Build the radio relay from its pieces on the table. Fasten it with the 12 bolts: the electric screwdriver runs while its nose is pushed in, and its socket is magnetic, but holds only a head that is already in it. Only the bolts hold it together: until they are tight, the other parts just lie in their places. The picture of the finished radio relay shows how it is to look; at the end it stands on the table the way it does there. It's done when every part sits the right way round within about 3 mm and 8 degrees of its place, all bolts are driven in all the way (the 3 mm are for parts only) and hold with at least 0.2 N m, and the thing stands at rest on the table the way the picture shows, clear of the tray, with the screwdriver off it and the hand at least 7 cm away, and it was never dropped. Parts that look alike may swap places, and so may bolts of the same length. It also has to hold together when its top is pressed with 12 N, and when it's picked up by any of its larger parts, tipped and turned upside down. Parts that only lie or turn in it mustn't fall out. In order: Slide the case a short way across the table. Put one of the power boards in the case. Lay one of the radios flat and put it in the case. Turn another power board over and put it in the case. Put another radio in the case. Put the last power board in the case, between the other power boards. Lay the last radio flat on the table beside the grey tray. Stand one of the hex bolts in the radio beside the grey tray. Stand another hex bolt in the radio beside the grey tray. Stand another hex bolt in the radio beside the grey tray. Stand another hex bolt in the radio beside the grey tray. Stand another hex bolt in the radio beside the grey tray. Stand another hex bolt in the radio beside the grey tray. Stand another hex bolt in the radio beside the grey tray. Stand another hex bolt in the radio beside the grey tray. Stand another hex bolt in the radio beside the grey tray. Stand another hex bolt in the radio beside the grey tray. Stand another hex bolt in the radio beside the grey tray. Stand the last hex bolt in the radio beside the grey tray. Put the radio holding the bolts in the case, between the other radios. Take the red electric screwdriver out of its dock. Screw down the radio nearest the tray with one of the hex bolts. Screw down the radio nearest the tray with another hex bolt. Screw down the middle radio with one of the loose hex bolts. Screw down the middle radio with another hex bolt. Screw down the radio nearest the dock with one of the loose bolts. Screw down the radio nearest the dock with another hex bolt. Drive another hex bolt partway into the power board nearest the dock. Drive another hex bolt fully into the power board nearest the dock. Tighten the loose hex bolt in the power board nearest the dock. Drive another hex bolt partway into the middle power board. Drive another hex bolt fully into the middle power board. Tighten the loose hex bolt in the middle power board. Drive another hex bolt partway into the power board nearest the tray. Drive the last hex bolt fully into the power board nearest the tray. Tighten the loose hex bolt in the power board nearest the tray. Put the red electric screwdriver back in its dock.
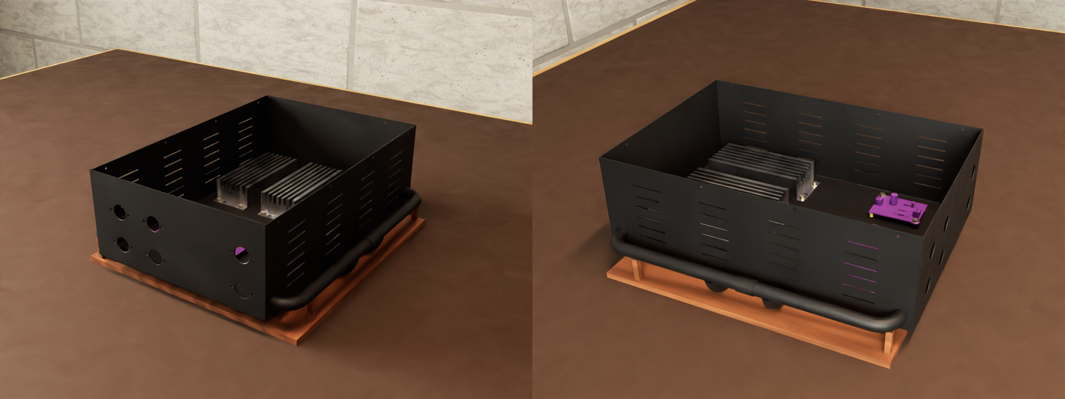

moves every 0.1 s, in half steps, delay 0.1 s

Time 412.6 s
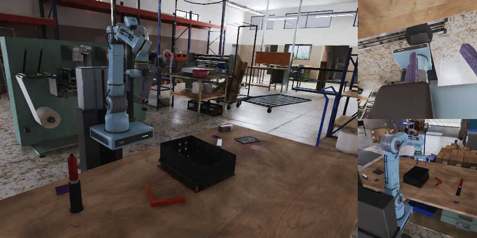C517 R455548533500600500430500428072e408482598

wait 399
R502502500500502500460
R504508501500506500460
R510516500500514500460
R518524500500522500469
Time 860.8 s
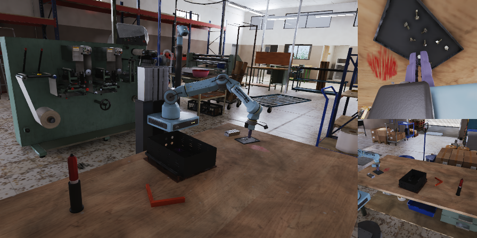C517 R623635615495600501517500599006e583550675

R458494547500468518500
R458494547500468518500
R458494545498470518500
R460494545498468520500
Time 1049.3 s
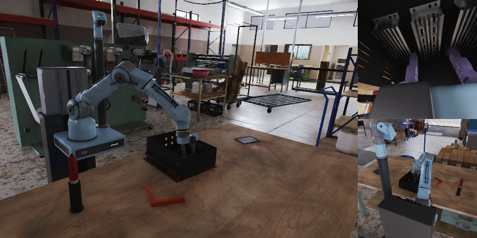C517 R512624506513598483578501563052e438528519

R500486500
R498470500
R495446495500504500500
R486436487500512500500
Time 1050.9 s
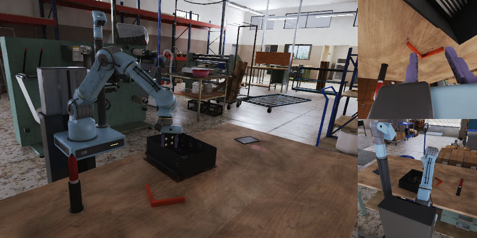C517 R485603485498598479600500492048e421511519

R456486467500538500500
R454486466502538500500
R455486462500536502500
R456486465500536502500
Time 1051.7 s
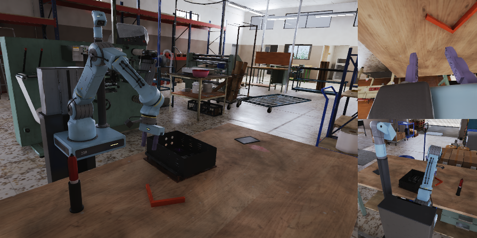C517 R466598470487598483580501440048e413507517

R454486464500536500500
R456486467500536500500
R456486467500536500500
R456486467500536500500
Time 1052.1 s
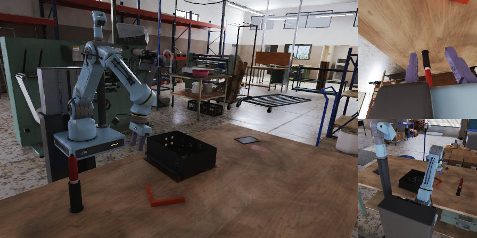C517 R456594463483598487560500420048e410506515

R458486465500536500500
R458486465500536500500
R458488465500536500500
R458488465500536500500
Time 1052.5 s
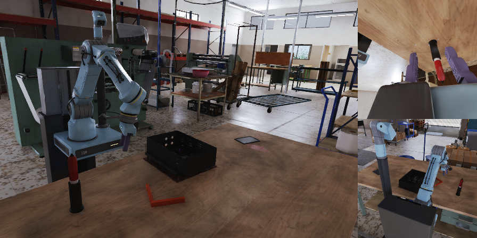C517 R447591455481598493536500407048e406505513

R458486465500536500500
R458484465502536500500
R456484465500538500500
R456486465500538500500
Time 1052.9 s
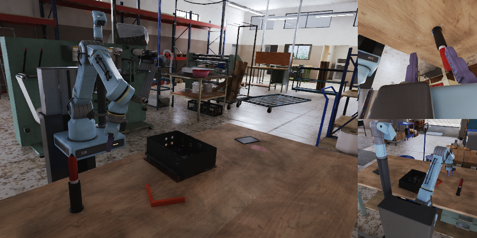C517 R437588447479598499509501400048e404506509

R454484466500536500500
R457486469500536500500
R458486467500536502500
R458486465500536502500
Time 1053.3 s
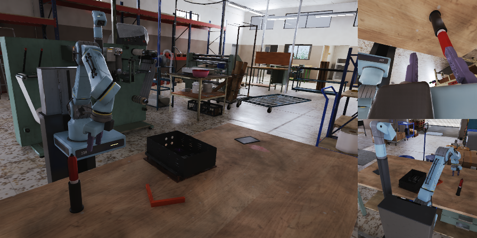C517 R428585440480598504480500402048e401507506

R456488467500536500500
R457488469500536500500
R463490470500532500500
R472496476500526500500
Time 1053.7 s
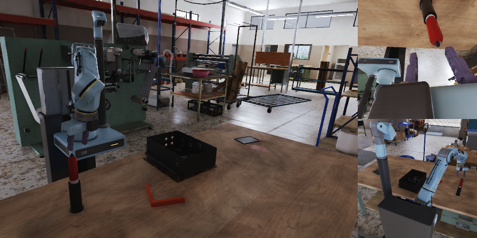C517 R418582433481598509455500411048e398510501

R482508486500516500500
R495516497500506500500
R500512500
R500504500
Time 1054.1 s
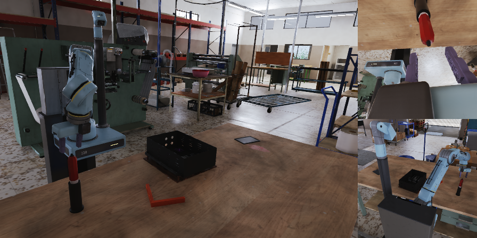C517 R415584431482598511446500416048e397512499

hold
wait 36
R500502500
R500510500
R500520500
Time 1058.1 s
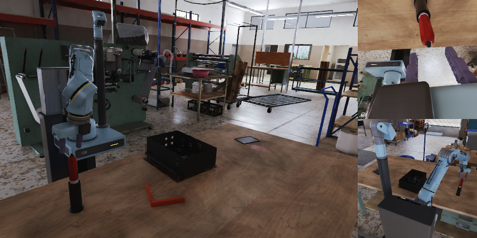C517 R415584430482598511446500416048e397512498

R498536500
R498550498
R498558498
R498554498
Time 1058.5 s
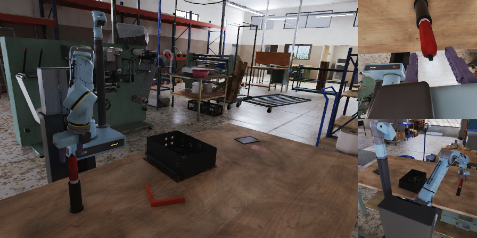C517 R415593430482598511446500416048e398514497

R495544497
R495530493500500500488
R495520493
R497514495
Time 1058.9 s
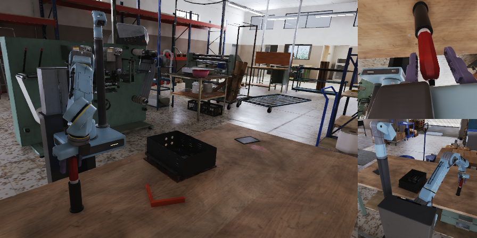C517 R414602429482598511446500416039e399517494

hold
R498502500500500500464
hold
R500500500
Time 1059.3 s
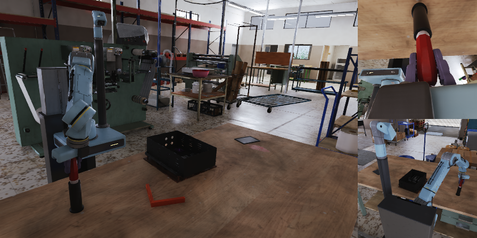C517 R414603429482598511446500416027e399518493

hold
hold
hold
hold
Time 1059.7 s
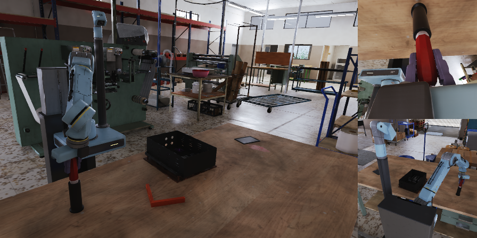C517 R414603429482598511446500416027e399518493

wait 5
R502498502
R502490502
R502478500
R502464500
R500450498
R500436500
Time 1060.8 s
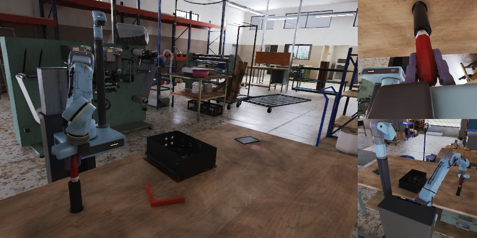C517 R414599429482598512446500416027e398517494

R500424502
R500412500
R498408498
R498414498
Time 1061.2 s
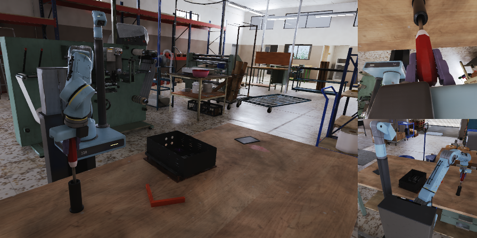C517 R414583429482598512446500416027e396512497

R498426500
R500446502
R500466502
R500486500
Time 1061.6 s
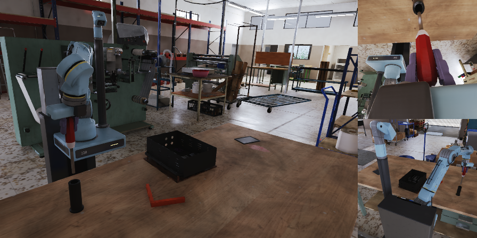C517 R414567429483598511446500416027e395510499

R500496500
hold
hold
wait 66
B500504500
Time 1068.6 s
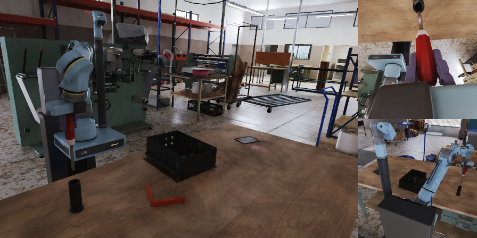C517 R414566429482598512446500416027e395510500

B499513500
B499525500
B499537501
B499547501
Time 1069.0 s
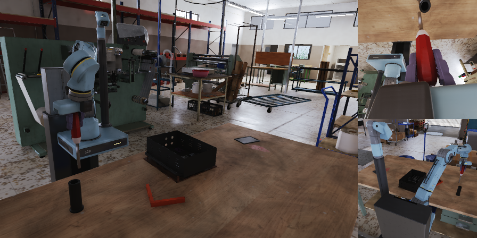C517 R419566434483598512446500416027e399510503

B499554501
B498559501
B498562501
B498562501
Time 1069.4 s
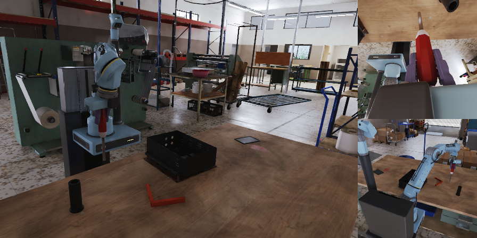C517 R436566452482598512446500416027e415510520

B498560501
B499556501
B499548500
B499539500
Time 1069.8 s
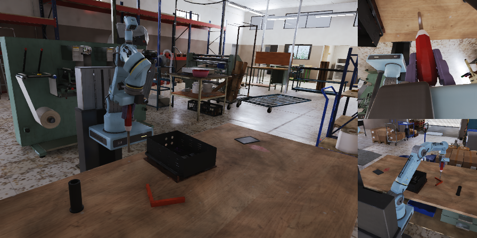C517 R455566471482598511447500416027e434510539

B500529500
B500518501
hold
hold
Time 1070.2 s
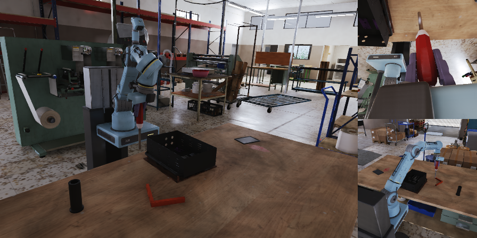C517 R463566479482598511447500415027e443510549

hold
hold
hold
hold
hold
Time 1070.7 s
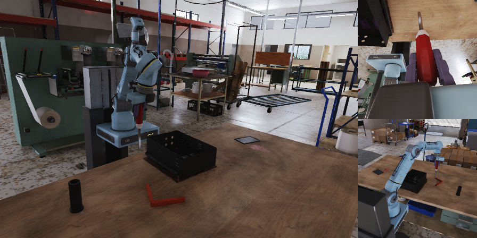C517 R462566478482598512447500415027e443510549

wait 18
R507500505
R518502514
R537502528
R553502541
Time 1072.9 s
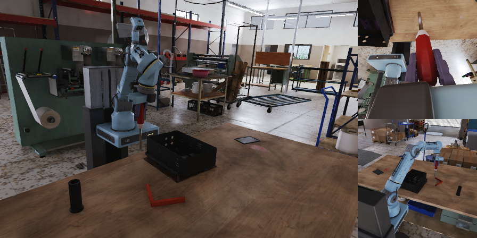C517 R464566480482598512447500415027e444509550

R565502552500498500500
R572504559
R575506562500498500500
R577506564
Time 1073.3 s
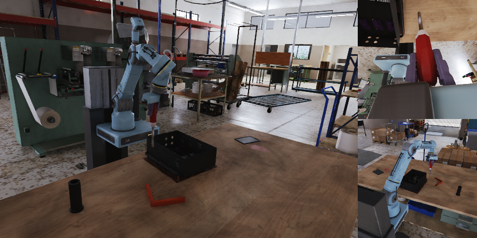C517 R477567490482598511447500415027e449507556

R575508564
R573510564500498500500
R573508564
R575508564
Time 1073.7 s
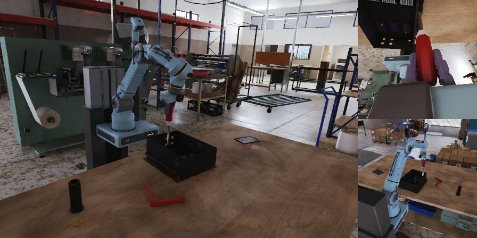C517 R494569504482598511448500414027e455505563

R577514562
R574524560500498500500
R555542544
R530556524
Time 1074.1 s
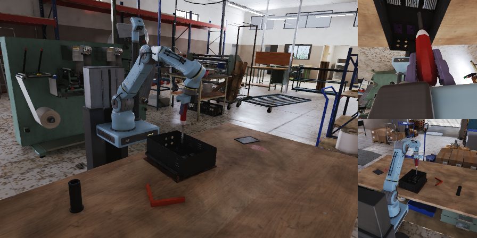C517 R510573518482598511449500414027e462507568

R511550506
R502534500
R500516498
hold
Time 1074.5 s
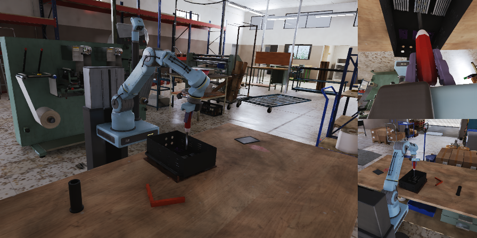C517 R514583521482598511449500414027e466509568

hold
hold
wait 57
R498504502
R497512504
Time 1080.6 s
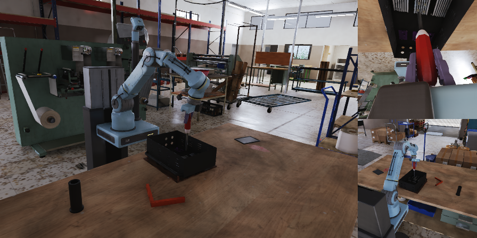C517 R514584521482598511449500414027e466509568

R497520504
R499528504
R499528504
R500522502
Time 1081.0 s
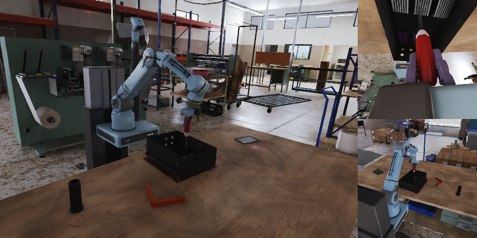C517 R514589522482598511449500414027e466510568

R500516502
R500514500
R500510500
R500508500
